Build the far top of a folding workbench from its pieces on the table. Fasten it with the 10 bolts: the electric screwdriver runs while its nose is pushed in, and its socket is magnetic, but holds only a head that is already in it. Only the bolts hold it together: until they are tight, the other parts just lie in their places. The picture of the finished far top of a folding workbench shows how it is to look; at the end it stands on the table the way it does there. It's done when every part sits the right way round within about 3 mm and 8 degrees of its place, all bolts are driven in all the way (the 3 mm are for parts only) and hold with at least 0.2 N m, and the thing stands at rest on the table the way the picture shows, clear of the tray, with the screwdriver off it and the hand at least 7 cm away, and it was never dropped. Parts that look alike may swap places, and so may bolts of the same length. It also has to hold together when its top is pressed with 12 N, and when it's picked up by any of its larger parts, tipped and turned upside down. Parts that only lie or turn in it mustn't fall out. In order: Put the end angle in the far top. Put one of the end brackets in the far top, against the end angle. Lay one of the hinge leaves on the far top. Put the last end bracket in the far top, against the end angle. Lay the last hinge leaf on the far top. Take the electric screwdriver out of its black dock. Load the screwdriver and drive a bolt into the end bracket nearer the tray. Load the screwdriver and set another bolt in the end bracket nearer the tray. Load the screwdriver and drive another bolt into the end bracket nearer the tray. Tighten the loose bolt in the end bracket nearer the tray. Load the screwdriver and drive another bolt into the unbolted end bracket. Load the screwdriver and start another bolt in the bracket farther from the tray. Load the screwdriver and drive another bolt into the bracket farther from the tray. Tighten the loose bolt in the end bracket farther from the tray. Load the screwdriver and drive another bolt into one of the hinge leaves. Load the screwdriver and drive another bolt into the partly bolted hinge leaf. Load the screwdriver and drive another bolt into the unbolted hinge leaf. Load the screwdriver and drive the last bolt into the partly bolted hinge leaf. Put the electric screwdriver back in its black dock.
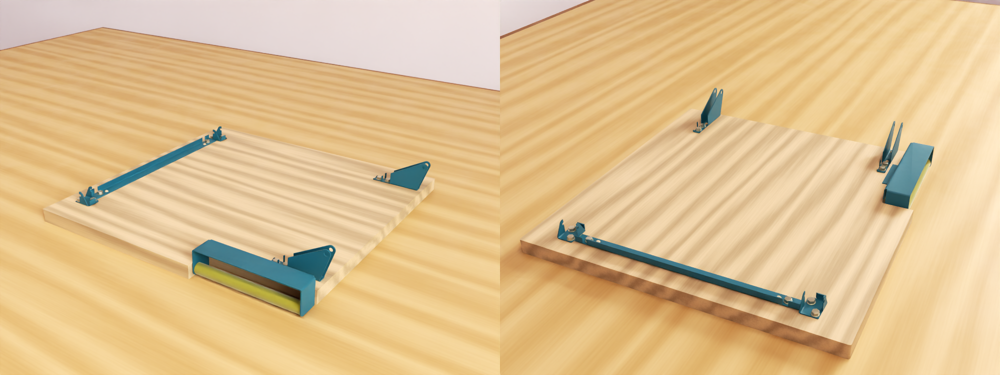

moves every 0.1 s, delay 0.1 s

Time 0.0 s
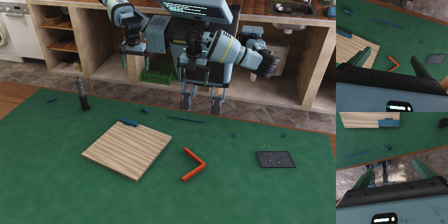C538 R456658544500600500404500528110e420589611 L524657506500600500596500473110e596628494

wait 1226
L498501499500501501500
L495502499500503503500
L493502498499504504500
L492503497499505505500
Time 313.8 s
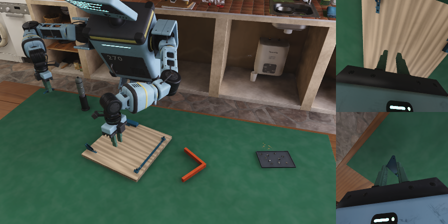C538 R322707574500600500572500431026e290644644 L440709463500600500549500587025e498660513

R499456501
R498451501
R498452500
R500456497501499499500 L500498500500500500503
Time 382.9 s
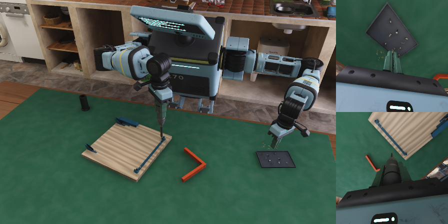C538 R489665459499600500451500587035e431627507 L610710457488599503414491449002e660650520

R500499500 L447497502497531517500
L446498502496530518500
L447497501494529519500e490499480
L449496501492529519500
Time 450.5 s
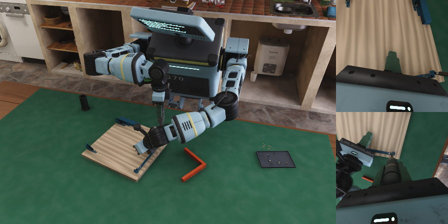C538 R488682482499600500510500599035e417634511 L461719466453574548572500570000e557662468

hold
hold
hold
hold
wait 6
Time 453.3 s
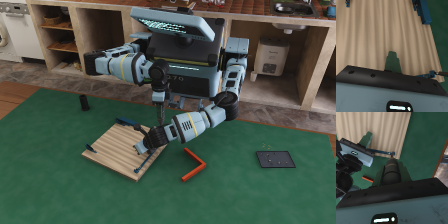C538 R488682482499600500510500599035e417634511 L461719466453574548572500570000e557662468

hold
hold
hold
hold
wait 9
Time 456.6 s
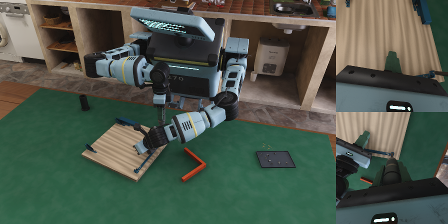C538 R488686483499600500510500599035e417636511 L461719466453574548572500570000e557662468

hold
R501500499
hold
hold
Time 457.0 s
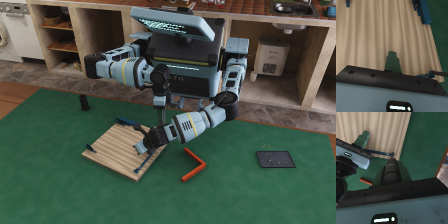C538 R489688482499600500510500599035e417637511 L461719466453574548572500570000e557662468

hold
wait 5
R499500499
R499501500
R499500500
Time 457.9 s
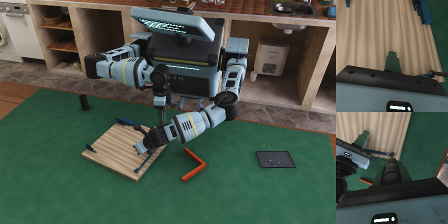C538 R489688482499600500510500599035e417637511 L461719466453574548572500570000e557662468

hold
R500500499
hold
R501500499
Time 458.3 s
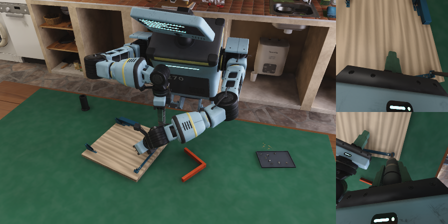C538 R489688482499600500510500599035e417638511 L461719466453574548572500570000e557662468

hold
R500500500
R500501501
R499500501
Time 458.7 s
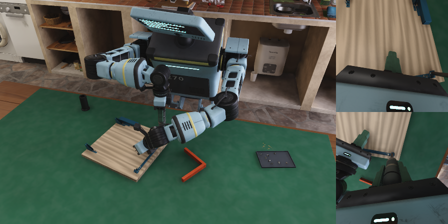C538 R489689482499600500510500599035e418638510 L461719466453574548572500570000e557662468

R499500500
R499500499
hold
R499501499
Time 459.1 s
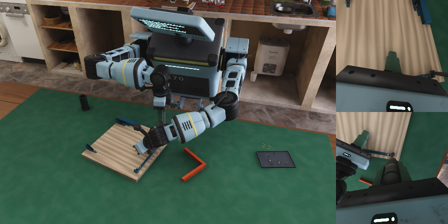C538 R489689482499600500510500599035e417638511 L461719466453574548572500570000e557662468

hold
R499500499
R500500498
R501500499
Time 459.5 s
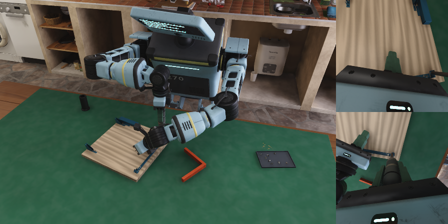C538 R488689482500600500510500599035e417638511 L461719466453574548572500570000e557662468

R501500500
hold
R500500500
R500500501
R499501500
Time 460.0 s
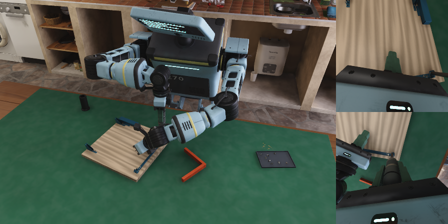C538 R489689482499600500510500599035e418638510 L461719466453574548572500570000e557662468

hold
R500500499
R500500500
hold
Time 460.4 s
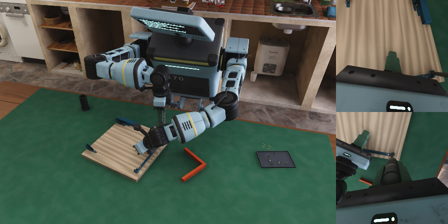C538 R489689482499600500510500599035e417638511 L461719466453574548572500570000e557662468

hold
hold
hold
Re503545493
Le499498500
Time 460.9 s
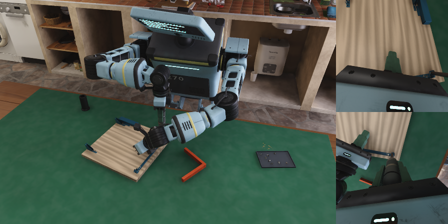C538 R489688482499600499510501599035e417638511 L461719466453574548572500570000e557662468

hold
hold
R500501499
R500502499e499495501
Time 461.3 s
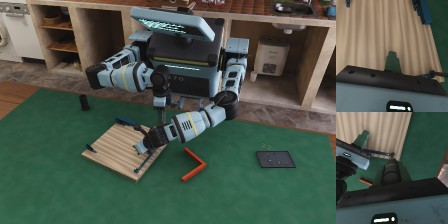C538 R489689482499600500510500599035e418649509 L461719466453574548572500570000e557661468

R500503499e498492502
R499504500e498493502
hold
hold
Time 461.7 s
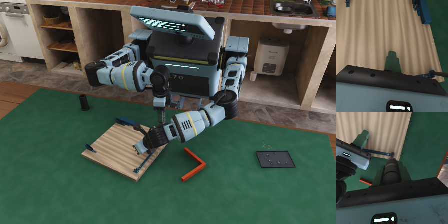C538 R489689482499600500510500599035e418646509 L461719466453574548572500570000e556661468

hold
hold
hold
hold
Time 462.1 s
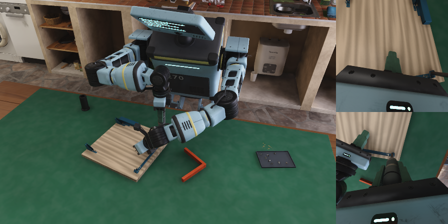C538 R489689482499600500510500599035e418646509 L461719466453574548572500570000e556661468

hold
hold
hold
hold
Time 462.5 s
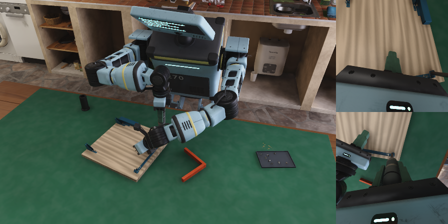C538 R489689482499600500510500599035e418646509 L461719466453574548572500570000e556661468

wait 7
R500501500
R500499500
R500495500
R500489499
R501484499
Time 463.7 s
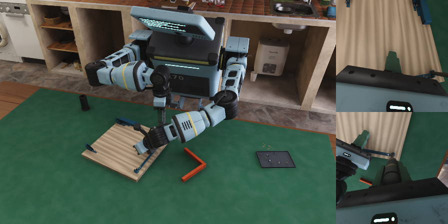C538 R489689482499600500510500599035e418646509 L461719466453574548572500570000e556661468

R501484500
R500487500
R499492500
R499496499
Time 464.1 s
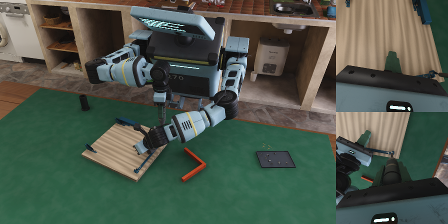C538 R489682482499600500510500599035e419642509 L461719466453574548572500570000e556661468

hold
hold
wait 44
L500503500499500500514
L500499500499500500512
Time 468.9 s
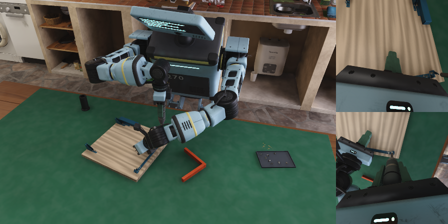C538 R489682482499600500510500599035e419642509 L461719466453574548572500570000e557661468

L501492501500500499500
L501480501
L504472500
L511475499499500499500
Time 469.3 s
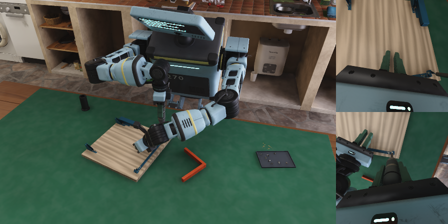C538 R489682482499600500510500599035e419642509 L462715466453575548572500570012e557658468

L520481497498500498500
L533488496496501498500
R500498500 L543495494495502497500
R500495496500499500500e500492501 L547500492495501496500
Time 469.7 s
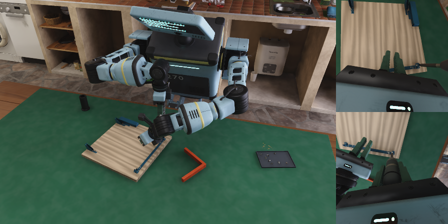C538 R489682482499600500510500599035e419642509 L471707465455577545572501569012e567651465

R500491490e502485501 L548502491495501496500
R499486483500498500500e506482500 L550503492495502496500
R500482477500497500500 L551504493495502495500e540492502
R501478471500496500500e515488495 L552503494495501495500
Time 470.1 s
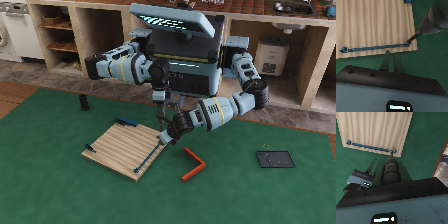C538 R488678478499600500508500600035e420637509 L492707461461583539573503568012e585644464

R501476469500496500500e518479496 L552503495495501495500e541494506
R501474471499497500500e517473499 L550498493494502496500
R500482479500498500500 L552504496496502495500e538497510
R500483485499498500500 L550498493495501496500
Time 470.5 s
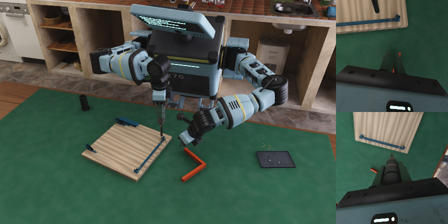C538 R489669465499600501503499600035e427630507 L515709459467589533575503566012e604643467

R500492491 L549500493495502495500
R500498495 L549502494495502495500
L550500494495501495500e533495518
L551499494495501495500
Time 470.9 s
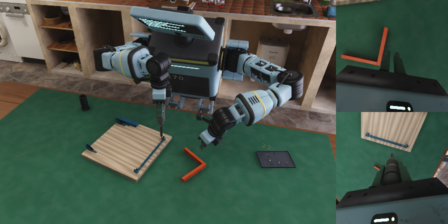C538 R489665460499600500501500600035e430627507 L537709456474593526576503564012e620640474

L551499495495502495500
L551500495495502495500
L550499493495502495500
L550499493495501495500
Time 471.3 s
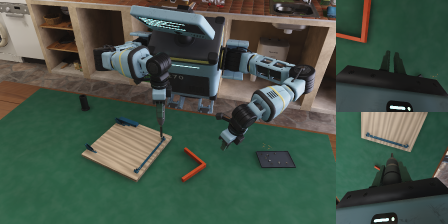C538 R489665460499600500501500600035e430627507 L560708454481596519578503563012e634640484

L549498492495501495500
L549499492495502495500
L551500492495502495500
L552500492495501495500
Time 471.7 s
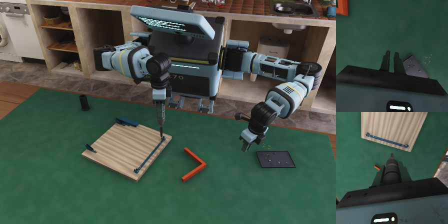C538 R489665460499600500501500600035e430627507 L582708451488599512580502561012e646643495

L552501492495501495500
L551501493495502495500
L546502494495502496500
L538505495496501496500
